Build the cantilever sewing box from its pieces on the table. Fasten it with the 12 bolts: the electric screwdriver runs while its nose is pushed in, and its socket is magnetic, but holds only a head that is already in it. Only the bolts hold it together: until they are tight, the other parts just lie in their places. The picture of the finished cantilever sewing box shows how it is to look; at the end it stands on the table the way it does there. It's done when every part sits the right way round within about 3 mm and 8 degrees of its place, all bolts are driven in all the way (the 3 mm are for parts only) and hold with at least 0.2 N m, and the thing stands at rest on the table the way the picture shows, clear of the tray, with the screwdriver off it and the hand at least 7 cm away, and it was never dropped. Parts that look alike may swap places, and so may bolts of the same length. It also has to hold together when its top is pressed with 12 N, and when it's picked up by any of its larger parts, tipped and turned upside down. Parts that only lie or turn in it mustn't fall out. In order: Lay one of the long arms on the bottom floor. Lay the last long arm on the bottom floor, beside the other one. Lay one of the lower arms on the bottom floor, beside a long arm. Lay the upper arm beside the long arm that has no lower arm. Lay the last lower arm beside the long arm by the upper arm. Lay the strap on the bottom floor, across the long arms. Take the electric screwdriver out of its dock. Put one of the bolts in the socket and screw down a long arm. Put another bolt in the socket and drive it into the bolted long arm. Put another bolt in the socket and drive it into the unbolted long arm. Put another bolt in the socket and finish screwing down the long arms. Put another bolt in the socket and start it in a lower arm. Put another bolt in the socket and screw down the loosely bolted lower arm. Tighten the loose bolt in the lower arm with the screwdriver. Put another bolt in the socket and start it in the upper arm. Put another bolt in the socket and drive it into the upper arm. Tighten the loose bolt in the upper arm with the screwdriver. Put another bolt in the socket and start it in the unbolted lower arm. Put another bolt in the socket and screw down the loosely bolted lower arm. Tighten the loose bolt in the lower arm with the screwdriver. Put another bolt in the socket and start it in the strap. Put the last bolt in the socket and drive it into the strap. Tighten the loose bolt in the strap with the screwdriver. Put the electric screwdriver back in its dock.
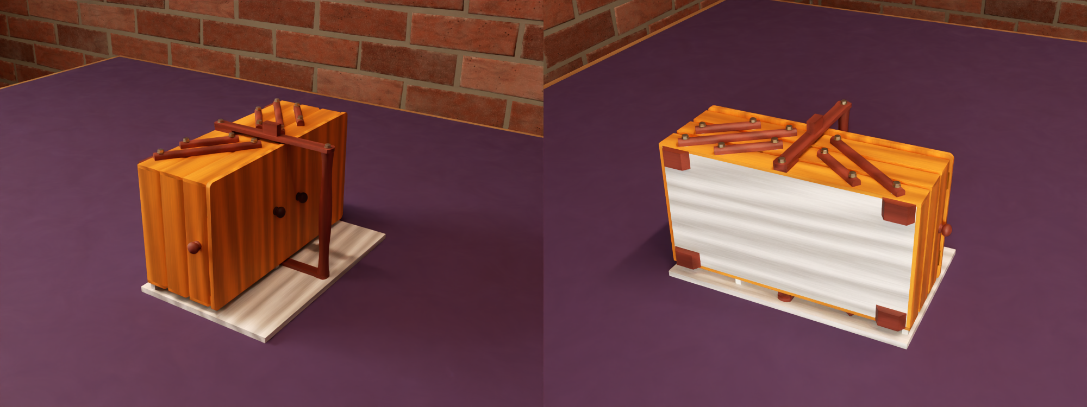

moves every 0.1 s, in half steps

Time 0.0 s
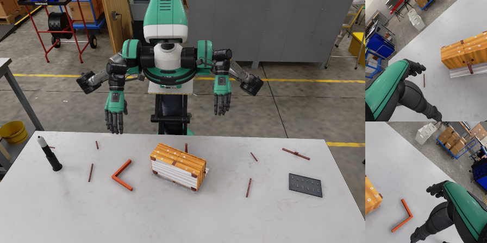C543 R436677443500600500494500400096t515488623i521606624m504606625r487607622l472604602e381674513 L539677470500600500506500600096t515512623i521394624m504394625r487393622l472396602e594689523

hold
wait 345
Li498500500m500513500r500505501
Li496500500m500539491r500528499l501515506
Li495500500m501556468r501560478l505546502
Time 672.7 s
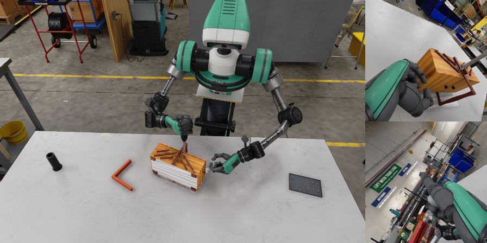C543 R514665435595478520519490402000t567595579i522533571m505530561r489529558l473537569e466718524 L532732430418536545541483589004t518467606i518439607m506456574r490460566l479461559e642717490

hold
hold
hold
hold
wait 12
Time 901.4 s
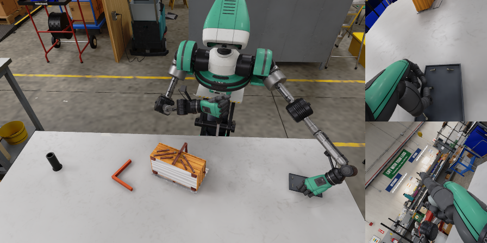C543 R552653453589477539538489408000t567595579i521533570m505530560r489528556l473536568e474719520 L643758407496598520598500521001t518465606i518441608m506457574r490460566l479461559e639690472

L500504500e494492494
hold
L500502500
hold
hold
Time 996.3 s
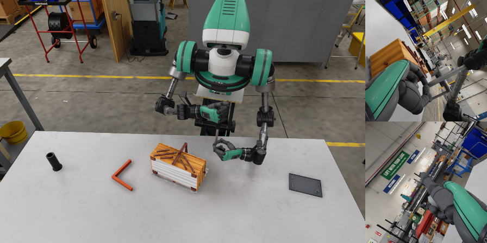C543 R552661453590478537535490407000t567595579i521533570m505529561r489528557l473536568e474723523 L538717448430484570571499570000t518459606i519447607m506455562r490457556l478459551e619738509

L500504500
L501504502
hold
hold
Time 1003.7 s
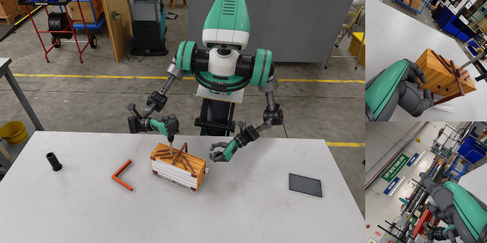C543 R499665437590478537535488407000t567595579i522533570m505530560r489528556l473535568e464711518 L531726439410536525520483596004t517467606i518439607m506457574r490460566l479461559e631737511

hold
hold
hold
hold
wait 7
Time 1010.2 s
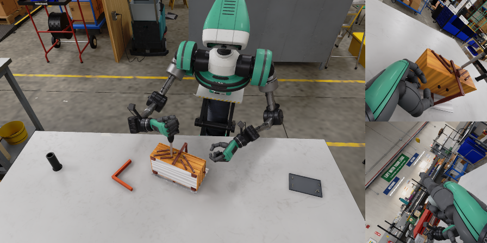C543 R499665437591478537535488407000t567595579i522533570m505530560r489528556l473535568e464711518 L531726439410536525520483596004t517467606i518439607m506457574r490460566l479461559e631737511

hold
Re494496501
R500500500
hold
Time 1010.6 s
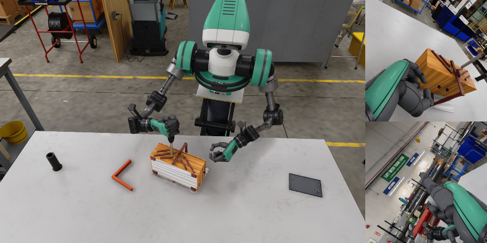C543 R499665436591478536535488407000t567595579i522533570m505530560r489528556l473535568e464711519 L531726439410536525520483596004t517467606i518439607m506457574r490460566l479461559e631737511

hold
hold
hold
hold
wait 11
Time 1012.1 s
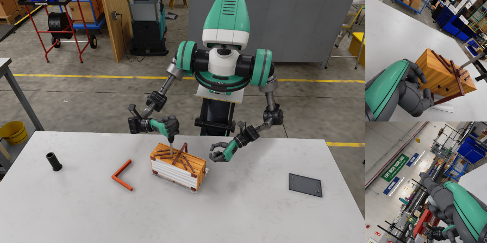C543 R499665436591478537535488407000t567595579i522533570m505530560r489528556l473535568e464711518 L531726439410536525520483596004t517467606i518439607m506457574r490460566l479461559e631737511

hold
hold
hold
hold
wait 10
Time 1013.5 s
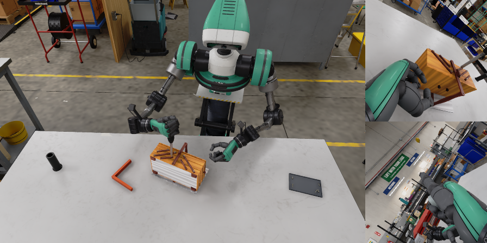C543 R499665436591478537535488407000t567595579i522533570m505530560r489528556l473535568e464711518 L531726439410536525520483596004t517467606i518439607m506457574r490460566l479461559e631737511

hold
hold
hold
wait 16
R499500503
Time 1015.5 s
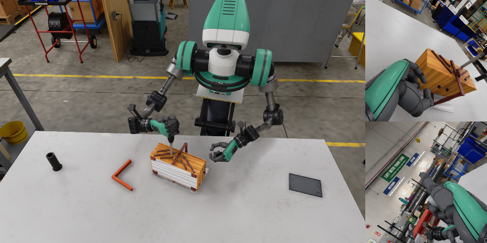C543 R499665436591478537535488407000t567595579i522533570m505530560r489528556l473535568e464711518 L531726439410536525520483596004t517467606i518439607m506457574r490460566l479461559e631737511

R500504504
R500504504
R499502503
hold
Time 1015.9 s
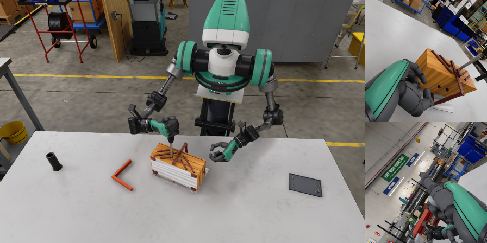C543 R499666437591478537535488407000t567595579i522533570m505530560r489528556l473535568e464711519 L531726439410536525520483596004t517467606i518439607m506457574r490460566l479461559e631737511

R500500500
R502500499
hold
hold
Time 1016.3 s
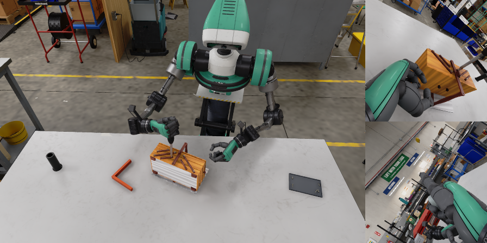C543 R499666437591478537535488407000t567595579i522533570m505530560r489528556l473535568e464711519 L531726439410536525520483596004t517467606i518439607m506457574r490460566l479461559e631737511

hold
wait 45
R502498503
hold
R502500503
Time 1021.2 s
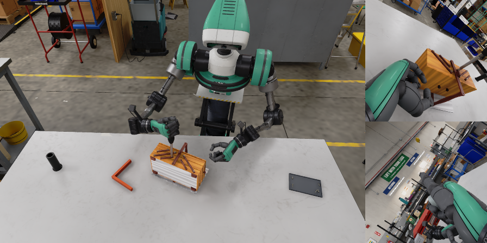C543 R499666437591478537535488407000t567595579i522533570m505530560r489528556l473535568e464711519 L531726439410536525520483596004t517467606i518439607m506457574r490460566l479461559e631737511

R502502503
R501502502
R501502502
hold
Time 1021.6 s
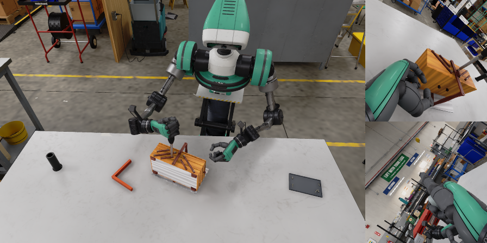C543 R500667437591478537535488407000t567595579i522533570m505530560r489528556l473535568e464712519 L531726439410536525520483596004t517467606i518439607m506457574r490460566l479461559e631737511

R501500502
R498500501
hold
R501500502
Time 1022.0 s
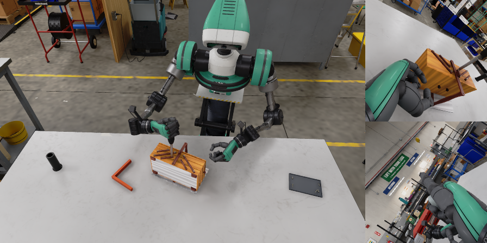C543 R499668437591478537535488407000t567595579i522533570m505530560r489528556l473535568e464712520 L531726439410536525520483596004t517467606i518439607m506457574r490460566l479461559e631737511

hold
hold
hold
hold
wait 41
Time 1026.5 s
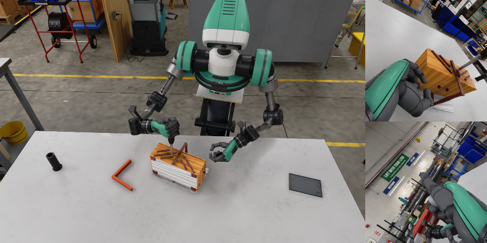C543 R500668437591479537535488407000t567595579i522533570m505530560r489528556l473535568e464712520 L531726439410536525520483596004t517467606i518439607m506457574r490460566l479461559e631737511

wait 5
R501502502
R501506502
R500508500
R502510499
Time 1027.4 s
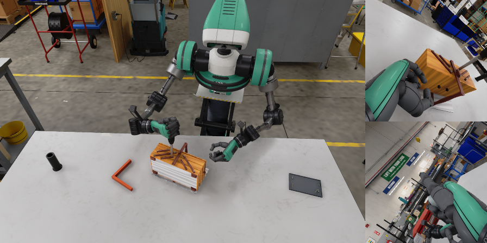C543 R500668438591479537535488407000t567595579i522533570m505530560r489528556l473535568e464712520 L531726439410536525520483596004t517467606i518439607m506457574r490460566l479461559e631737511

hold
hold
R499506498
R499508498
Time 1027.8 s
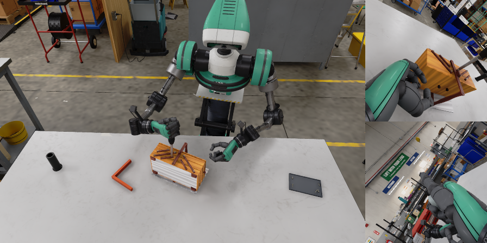C543 R500669438591480537535488407000t567595579i522533570m505530560r489528556l473535568e464712520 L531726439410536525520483596004t517467606i518439607m506457574r490460566l479461559e631737511

hold
hold
hold
hold
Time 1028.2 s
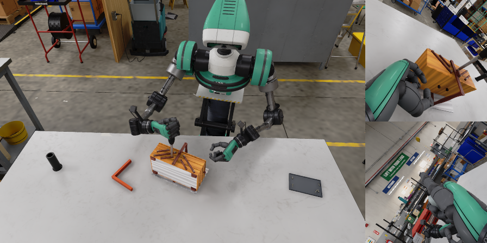C543 R500669438591480537535488407000t567595579i522533570m505530560r489528556l473535568e464712520 L531726439410536525520483596004t517467606i518439607m506457574r490460566l479461559e631737511

R499504498
R499500498
R499498498
R499498498
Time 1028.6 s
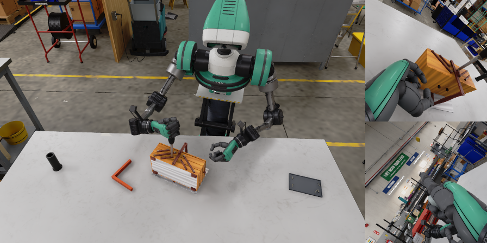C543 R500668437591480537535488407000t567595579i522533570m505530560r489528556l473535568e464712520 L531726439410536525520483596004t517467606i518439607m506457574r490460566l479461559e631737511

hold
hold
hold
hold
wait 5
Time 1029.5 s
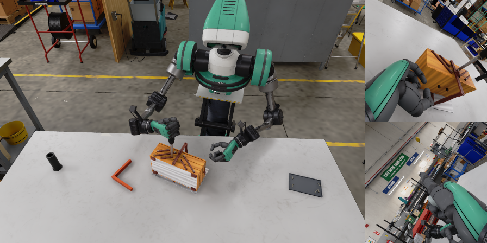C543 R500668437591479537535488407000t567595579i522533570m505530560r489528556l473535568e464712520 L531726439410536525520483596004t517467606i518439607m506457574r490460566l479461559e631737511

hold
hold
hold
hold
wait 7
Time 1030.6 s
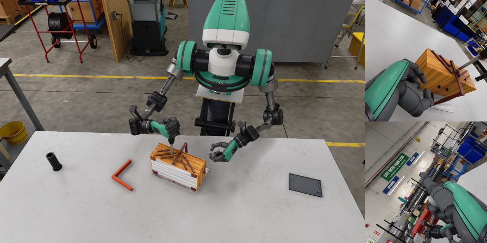C543 R500668437591479537535488407000t567595579i522533570m505530560r489528556l473535568e464712520 L531726439410536525520483596004t517467606i518439607m506457574r490460566l479461559e631737511

hold
hold
hold
hold
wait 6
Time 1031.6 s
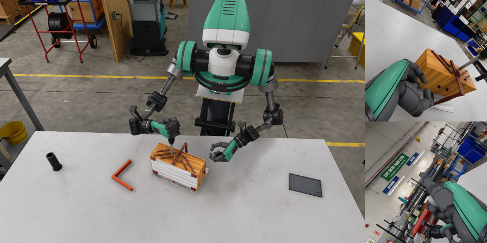C543 R500668437591479537535488407000t567595579i522533570m505530560r489528556l473535568e464712520 L531726439410536525520483596004t517467606i518439607m506457574r490460566l479461559e631737511

hold
hold
hold
hold
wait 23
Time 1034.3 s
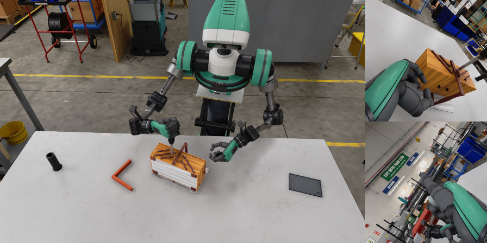C543 R500668437591479537535488407000t567595579i522533570m505530560r489528556l473535568e464712520 L531726439410536525520483596004t517467606i518439607m506457574r490460566l479461559e631737511

hold
hold
hold
hold
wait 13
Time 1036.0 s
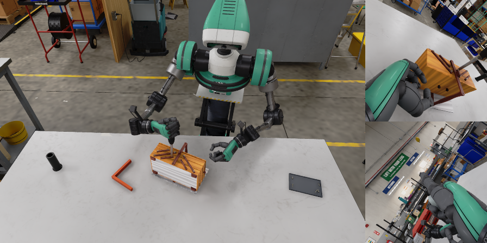C543 R500668437591479537535488407000t567595579i522533570m505530560r489528556l473535568e464712520 L531726439410536525520483596004t517467606i518439607m506457574r490460566l479461559e631737511

hold
hold
hold
hold
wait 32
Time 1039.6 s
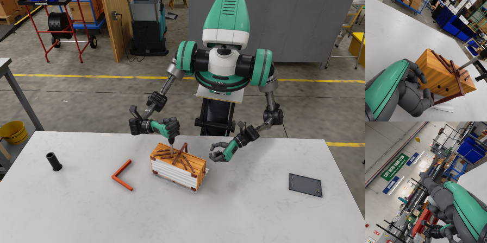C543 R500668437591479537535488407000t567595579i522533570m505530560r489528556l473535568e464712520 L531726439410536525520483596004t517467606i518439607m506457574r490460566l479461559e631737511

hold
hold
hold
hold
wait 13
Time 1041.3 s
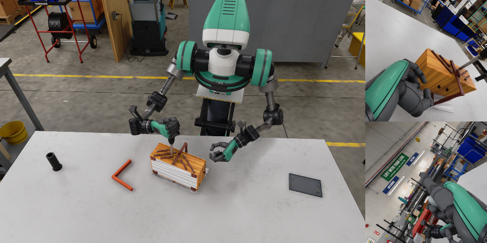C543 R500668437591479537535488407000t567595579i522533570m505530560r489528556l473535568e464712520 L531726439410536525520483596004t517467606i518439607m506457574r490460566l479461559e631737511

hold
hold
hold
hold
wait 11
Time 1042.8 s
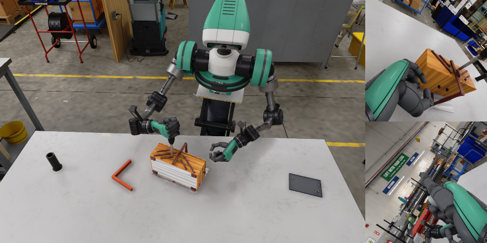C543 R500668437591479537535488407000t567595579i522533570m505530560r489528556l473535568e464712520 L531726439410536525520483596004t517467606i518439607m506457574r490460566l479461559e631737511

hold
hold
hold
hold
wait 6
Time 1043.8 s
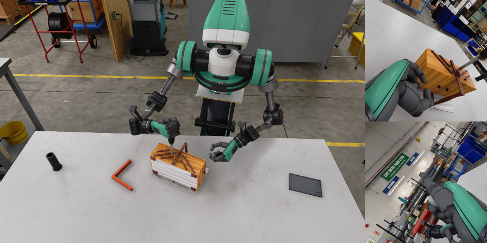C543 R500668437591479537535488407000t567595579i522533570m505530560r489528556l473535568e464712520 L531726439410536525520483596004t517467606i518439607m506457574r490460566l479461559e631737511

hold
hold
hold
hold
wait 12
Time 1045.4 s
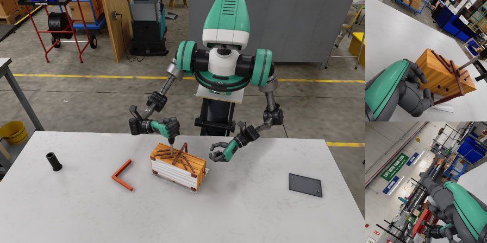C543 R500668437591479537535488407000t567595579i522533570m505530560r489528556l473535568e464712520 L531726439410536525520483596004t517467606i518439607m506457574r490460566l479461559e631737511

hold
hold
hold
hold
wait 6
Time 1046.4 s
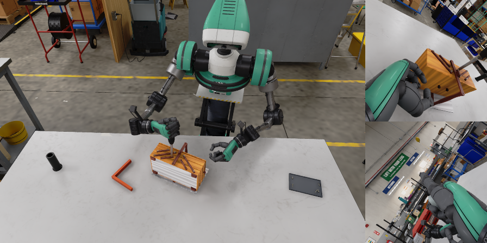C543 R500668437591479537535488407000t567595579i522533570m505530560r489528556l473535568e464712520 L531726439410536525520483596004t517467606i518439607m506457574r490460566l479461559e631737511

hold
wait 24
L508498498
L518492496
R500498500 L535494485500494496500t500499500i500501500
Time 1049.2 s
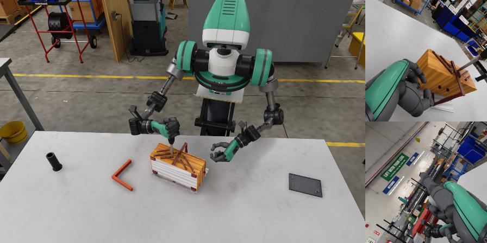C543 R500668437591479537535488407000t567595579i522533570m505530560r489528556l473535568e464712520 L532726438410536525520483596004t517467606i518439607m506457574r490460566l479461559e632736511

R500496500 L553498472499486487500t500496498i500504498m500500498r500500499l500500499
R500490500 L566504459497474480500t501491496i501508496m500500497r500500497l500500497
R501484502 L577512453498466473500t502485492i503513493m500500497
R499480503 L581516452498464471500t502486493i503512494m500500497r500500497l501500497
